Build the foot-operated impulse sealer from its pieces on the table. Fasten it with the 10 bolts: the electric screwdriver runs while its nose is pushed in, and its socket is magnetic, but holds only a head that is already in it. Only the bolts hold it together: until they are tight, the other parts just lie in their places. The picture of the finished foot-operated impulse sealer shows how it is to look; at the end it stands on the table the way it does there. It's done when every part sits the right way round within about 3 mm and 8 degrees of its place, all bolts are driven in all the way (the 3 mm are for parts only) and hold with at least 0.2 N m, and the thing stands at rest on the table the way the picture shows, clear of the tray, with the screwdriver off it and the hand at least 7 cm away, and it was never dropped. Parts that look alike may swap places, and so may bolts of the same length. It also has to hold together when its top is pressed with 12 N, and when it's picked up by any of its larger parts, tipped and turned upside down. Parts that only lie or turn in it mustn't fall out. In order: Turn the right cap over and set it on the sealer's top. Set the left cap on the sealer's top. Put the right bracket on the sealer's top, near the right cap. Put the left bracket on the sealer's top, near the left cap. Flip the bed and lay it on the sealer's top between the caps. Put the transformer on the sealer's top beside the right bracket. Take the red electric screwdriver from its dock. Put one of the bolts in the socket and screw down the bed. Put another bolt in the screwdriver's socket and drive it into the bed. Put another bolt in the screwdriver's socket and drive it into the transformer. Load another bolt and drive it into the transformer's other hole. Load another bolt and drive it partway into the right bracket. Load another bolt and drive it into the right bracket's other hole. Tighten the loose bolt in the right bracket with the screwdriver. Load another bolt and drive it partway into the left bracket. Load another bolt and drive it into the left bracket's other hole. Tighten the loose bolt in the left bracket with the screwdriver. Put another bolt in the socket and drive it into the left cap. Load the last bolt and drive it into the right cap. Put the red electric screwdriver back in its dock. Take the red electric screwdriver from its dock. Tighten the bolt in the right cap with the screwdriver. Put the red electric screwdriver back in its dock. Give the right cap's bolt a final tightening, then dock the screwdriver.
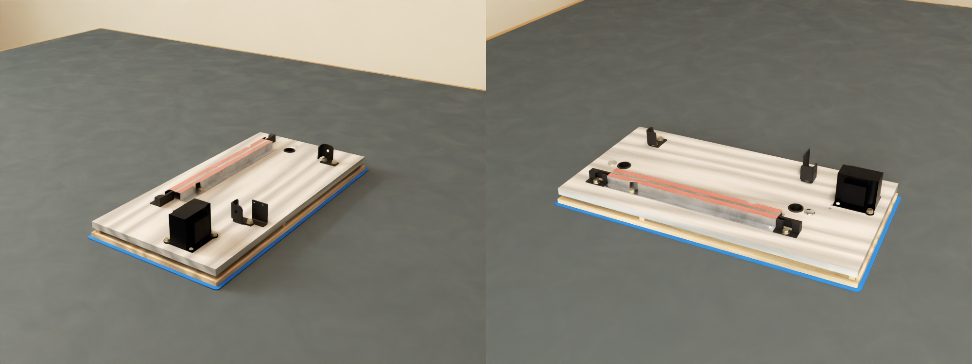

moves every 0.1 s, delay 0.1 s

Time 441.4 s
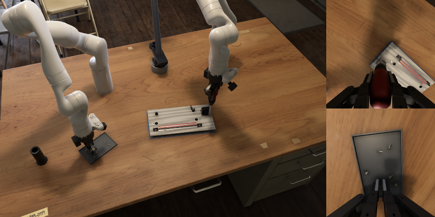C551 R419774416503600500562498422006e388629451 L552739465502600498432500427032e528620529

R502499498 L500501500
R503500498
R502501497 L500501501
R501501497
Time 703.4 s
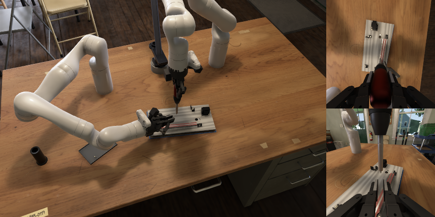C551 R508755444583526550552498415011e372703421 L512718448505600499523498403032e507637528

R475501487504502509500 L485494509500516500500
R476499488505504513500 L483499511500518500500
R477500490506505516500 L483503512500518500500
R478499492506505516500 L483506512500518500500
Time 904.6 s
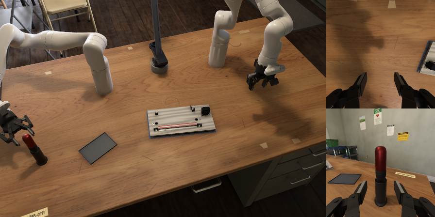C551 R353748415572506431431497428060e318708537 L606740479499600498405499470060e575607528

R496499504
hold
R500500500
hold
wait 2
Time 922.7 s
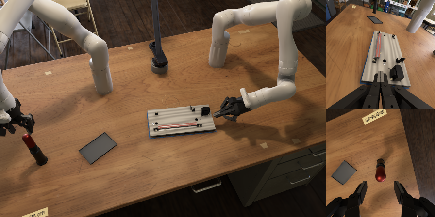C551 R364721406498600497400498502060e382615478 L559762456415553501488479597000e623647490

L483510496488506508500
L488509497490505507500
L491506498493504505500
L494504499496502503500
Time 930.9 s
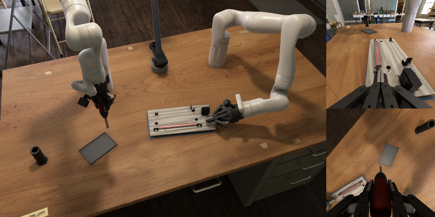C551 R443707424497600499410498543033e414603493 L551768453408540501501500600000e631661485

R548503511500507499500
R549503512500507500500
R549504513500507500500
R549506513500507499500
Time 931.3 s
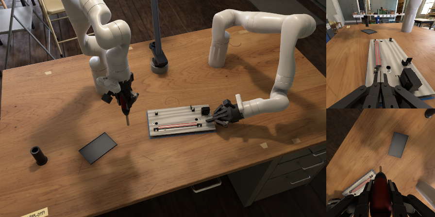C551 R463709429497600499415498552033e419604488 L551768453408540501501500600000e631661485

R549505513500507499500e516506481
R549506512500507500500
R548507512500507500500
R548507512500507500500
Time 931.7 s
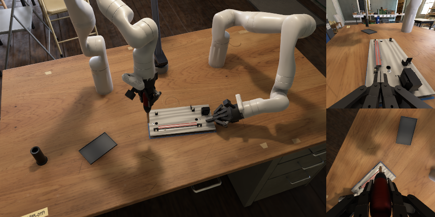C551 R485712434497600499421498561033e426607479 L551768453408540501501500600000e631661485

R547507512500507499500
R547508512500507499500
R547508511500507499500
R548510512500507500500e534515486
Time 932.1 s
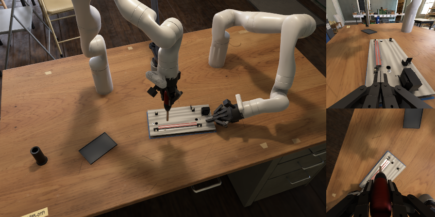C551 R505715439497600500428498569033e439611473 L551768453408540501501500600000e631661485

R548511512499507500500
R546514511500507500500
R544515509500506499500
R538517509500506499500
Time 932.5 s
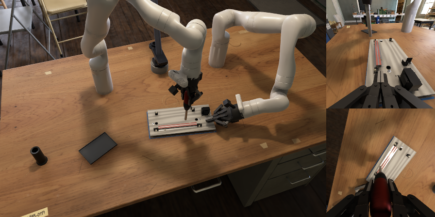C551 R526721444497600500436498577033e455618467 L551768453408540501501500600000e631661485

R532517509499505499500
R524514507499504499500
R516512505500503500500
R509508503500502500500
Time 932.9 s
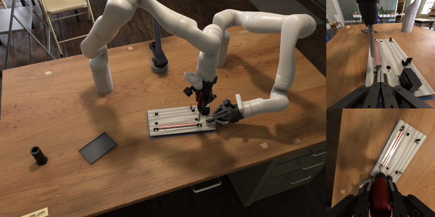C551 R540728447497600500442498581033e468625466 L551768453408540501501500600000e631661485

R505506502500501500500e504505496
R502502500500501499500
hold
R500499500
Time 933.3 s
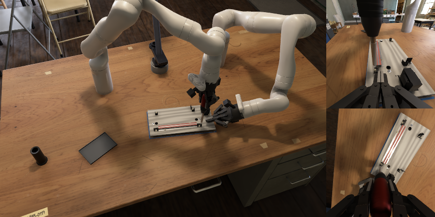C551 R543731448497600500444498583033e470627465 L551768453408540501501500600000e631661485

hold
hold
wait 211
R500500500 L499500500
R499502499 L498501500
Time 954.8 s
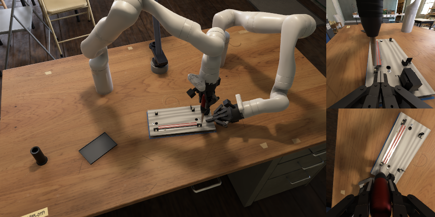C551 R543731448497600500444498583033e470627465 L551768453408540501501500600000e631661485

R498505499 L497503500
R496508498 L495505500
R496509498501500500500 L494506499
R497508498 L493506500
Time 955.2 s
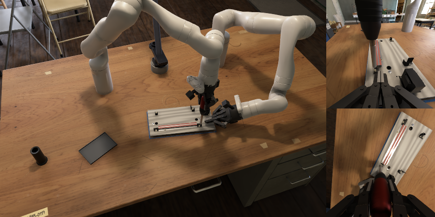C551 R542734448497600501444498583033e470627465 L550770453408540501501500600000e631662485

R498507499 L494505500
R498505499500500499500 L495502500
R499504499 L497501499
R500502500 L498500500
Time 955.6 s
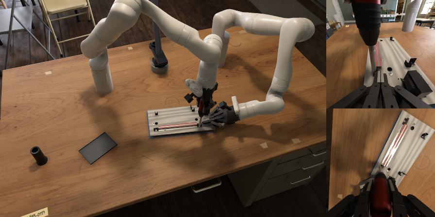C551 R541737447498600501444498583033e469628463 L547771453408540501501500600000e630664483

L498500500
R500501501 L498500500
L498500499
hold
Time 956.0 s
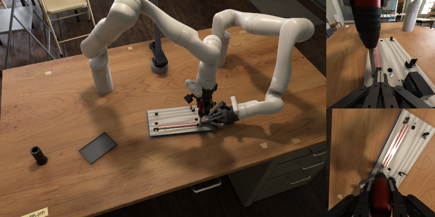C551 R541738447498600501444498583033e469628463 L546772453408540501501500600000e630664483

L498499500
hold
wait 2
L498500500500500501500
hold
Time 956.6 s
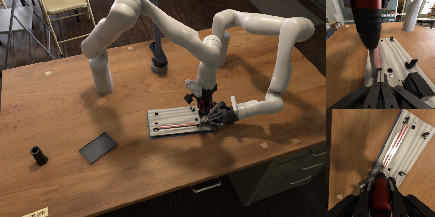C551 R541738447498600501444498583033e469628463 L546771453408540501501500600000e630664483

hold
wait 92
R500500500
hold
R501500501
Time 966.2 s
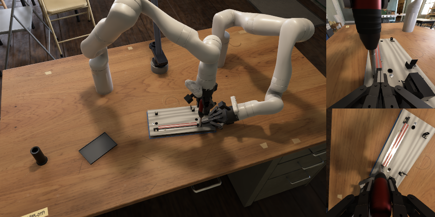C551 R541738447498600501444498583033e469628463 L546771453408539501501500600000e630664483

R501500501
hold
R499500501
hold
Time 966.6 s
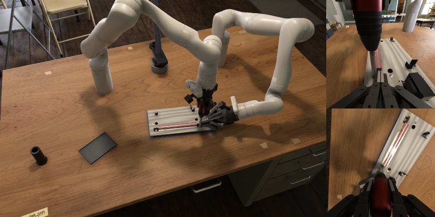C551 R541738448498600501444498583033e470628463 L546771453408539501501500600000e630664483

R499500499
hold
R500500498
R501500499
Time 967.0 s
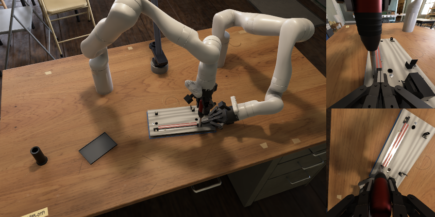C551 R541739448498600501444498583033e469628463 L546771453408539501501500600000e630664483

R501499501
R501499502499500500500
R500499501
hold
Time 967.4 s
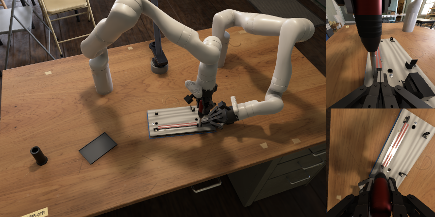C551 R541739448498600501444498583033e470628463 L546771453408539501501500600000e630664483

hold
R500499500500497500500
R500499500500490500500
R501499500500484500500
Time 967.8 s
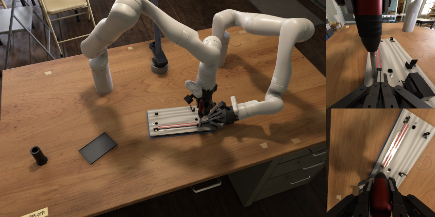C551 R541739448498600501443498582033e470628463 L546771453408539501501500600000e630664483

R501499499500483500500
R501499500500483500500
R500500500500483499500
R500500500500482499500
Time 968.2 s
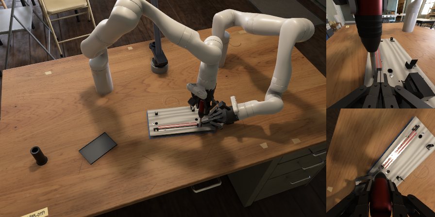C551 R541739447497600500425498566033e470630461 L546771453408539501501500600000e630664483

R500500500500482499500e497505491
R500500499500483500500
R500500499501483499500
R500500499500483499500
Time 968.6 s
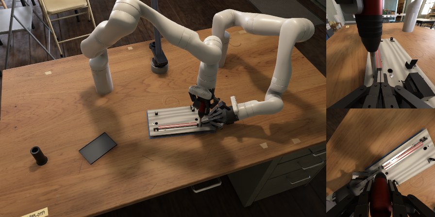C551 R541739447497600499410498544033e469631458 L546771453408539501501500600000e630664483

R501500500500483500500
R501500501500482500500
R501500500500483499500
R501500500500483499500
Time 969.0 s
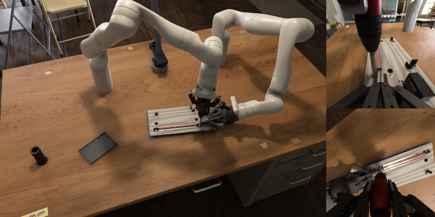C551 R541739447497600499402498519033e468632456 L546771453408539501501500600000e630664483

R501500500500483500500
R501500500500483499500
R500500500500482499500
R501500500500482500500e499506491
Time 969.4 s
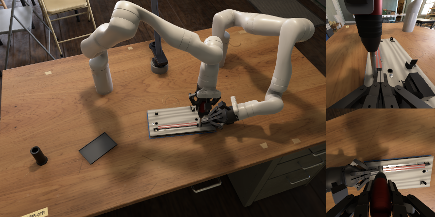C551 R541739446498600498400498493033e468634455 L546771453408539501501500600000e630664483

R501500500500483499500
R500500499500486499500
hold
hold
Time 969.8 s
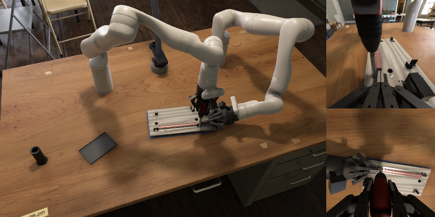C551 R541739446499600498405498469033e467636452 L546771453408539501501500600000e630664483

R501500500500500500500
hold
hold
hold
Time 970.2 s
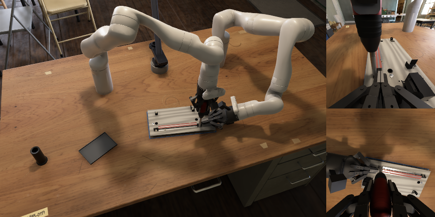C551 R541739446498600498405498467033e468636452 L546771453408539501501500600000e630664483

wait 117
R500501500
hold
R500503500
R501504500
R501506500
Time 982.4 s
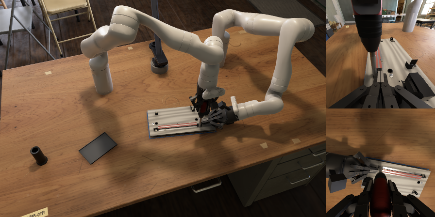C551 R541739446498600498406498467033e468636452 L546771453408539501501500600000e630664483

hold
R500505500
R500505500
hold
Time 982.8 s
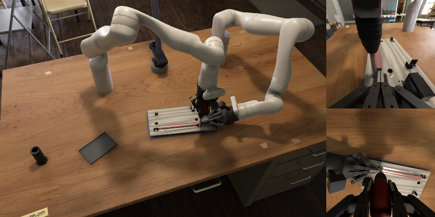C551 R541740446498600498406497466033e468636452 L546771453408539501501500600000e630664483

R500505500
hold
R500506500
hold
R500506500
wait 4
R500504500
R500502500
R500500500
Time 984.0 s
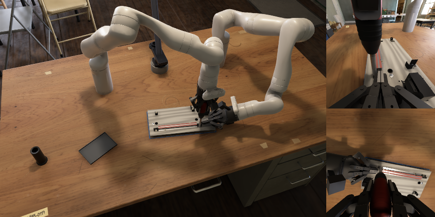C551 R541740446498600498406497467033e468636452 L546771453408539501501500600000e630664483

R500500500
R500500500
R500500500
hold
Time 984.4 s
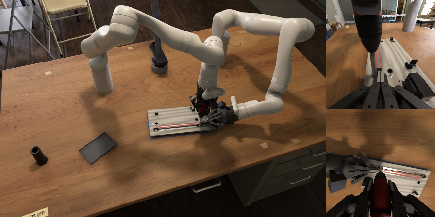C551 R541739446498600498406498467033e468636452 L546771453408539501501500600000e630664483

hold
hold
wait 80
R500501500500498500500
R500501500500492500500
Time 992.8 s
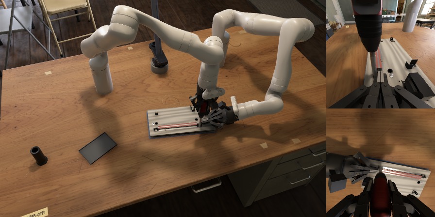C551 R541739446498600498406498467033e468636452 L546771453408539501501500600000e630664483

R500501500500486499500
R500501500500483499500
R501501500500483500500
R501501500500483500500
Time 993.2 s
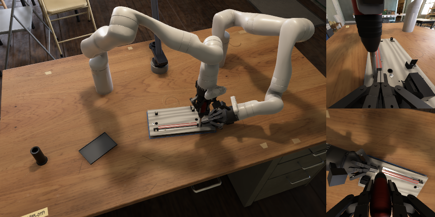C551 R541739446499600497413498451033e467636451 L546771453408539501501500600000e630664483

R500501500500482500500
R500501500500482499500e499506492
R500501500500482500500
R500501500500483500500
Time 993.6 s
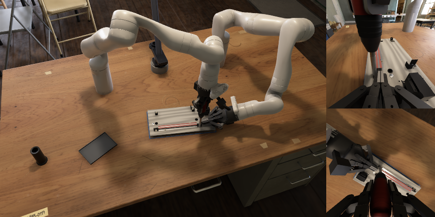C551 R542739446500600497428498430033e467638449 L546771453408539501501500600000e630664483

R500501500500483500500
R500501500500483500500
R500501500500482500500
R500501500500482500500
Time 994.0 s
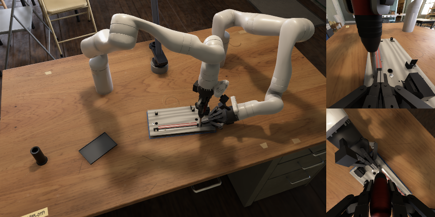C551 R542739446500600497449497414033e467640447 L546771453408539501501500600000e630664483

R500501500500483500500
R500501500500483500500
R500501500500483500500e499507493
R500501500500482500500
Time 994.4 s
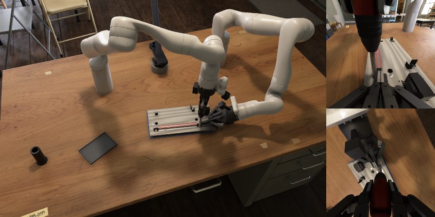C551 R542739446501600497473498404033e467641445 L546771453408539501501500600000e630664483

R499501500500482499500
R499501500500483499500
R500501500500483500500
R501501500500483501500
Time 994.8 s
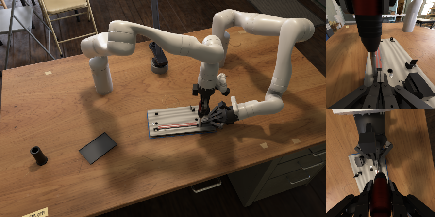C551 R542739446503600497499497400033e465643443 L546771453408539501501500600000e630664483

R500501500500482500500
R500501500500482500500
R500501500500485500500
R500501500499491500500
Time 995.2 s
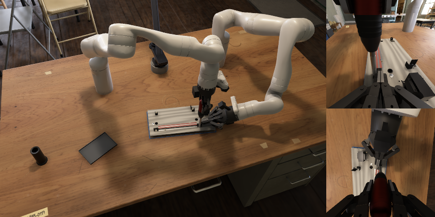C551 R543739446503600498525498403033e466645442 L546771453408539501501500600000e630664483

R500501500
hold
hold
hold
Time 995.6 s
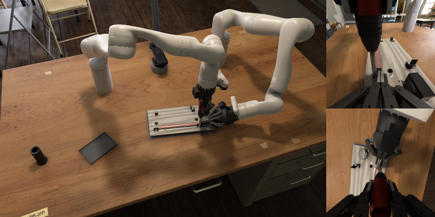C551 R543739447503600498533497406033e466645441 L546771453408539501501500600000e630664483

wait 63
R500500500
R500498500
R500495500500501500500
R501492499500503500500
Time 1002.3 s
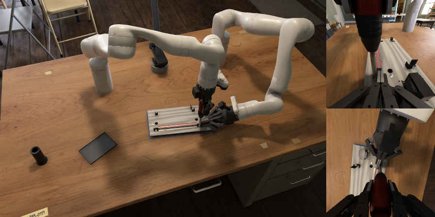C551 R543739447503600498533497406033e466645441 L546771453408539501501500600000e630664483

R500489500500506500500e500498502
R500490501500509500500
R499494500500513500500
R500494500500516500500
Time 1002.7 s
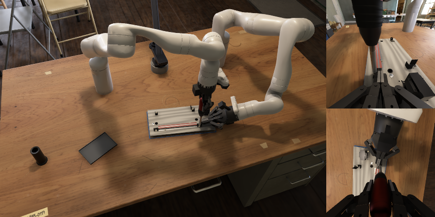C551 R543736447503600498525497403033e465644442 L546771453408539501501500600000e630664483

R500495501500517500500
R499495501500518500500
R499495500500518500500
R500496500500518500500
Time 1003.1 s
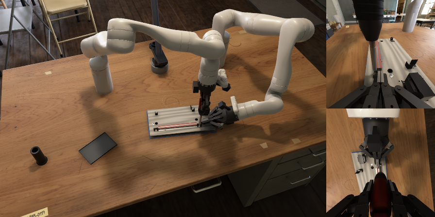C551 R542734447502600497500497400033e465641444 L546771453408539501501500600000e630664483

R500495500500518500500
R500495500500518500500e501497504
R499495499500518500500
R499496500500519501500
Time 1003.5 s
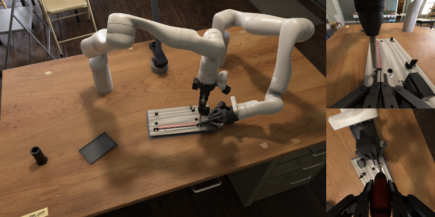C551 R542732447501600497473498404033e465639447 L546771453408539501501500600000e630664483

R499495500500519500500
R500495501500517500500
R499496500500515500500
R500497500500513500500
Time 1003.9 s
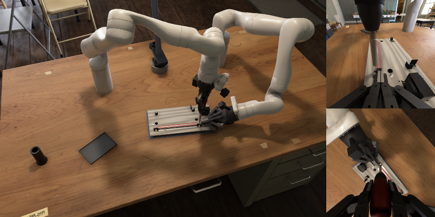C551 R541731447500600497447498415033e465636449 L546771453408539501501500600000e630664483

R500497499500510500500
R500498500500506500500
hold
R499499500500501500500
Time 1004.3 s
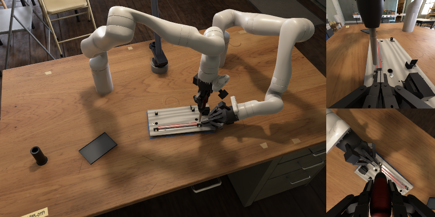C551 R541730447500600497435498424033e465635451 L546771453408539501501500600000e630664483

hold
hold
hold
hold
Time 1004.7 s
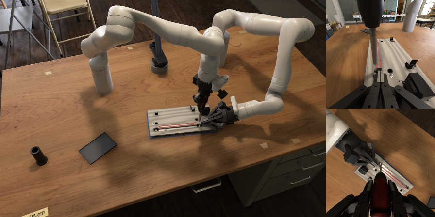C551 R541730447500600497435498424033e465635451 L546771453408539501501500600000e630664483

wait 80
R500498499
R498493499500502500500 L500500500
R494487499500504500500 L501500500
R488479498500507500500e486489503 L502500501
R479475497500510500500 L504500501
